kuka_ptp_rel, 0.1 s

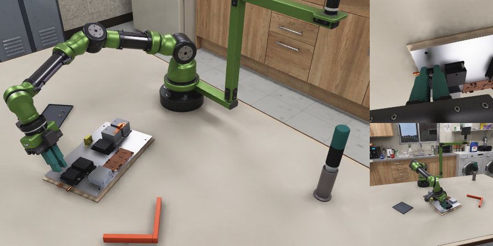R joints 23 70 58 56 -61 93 -120, 540 78 48, -15 32 -94, -93 -36 2, 11. Camera 781 890 757, -54 -60 -59, -74 67 0

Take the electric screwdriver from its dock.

PTP_REL {A1 0.19, A2 -2.21, A3 0.11, A4 0.73, A5 0.93, A6 1.43, A7 1.97}
GRIP(10.5)
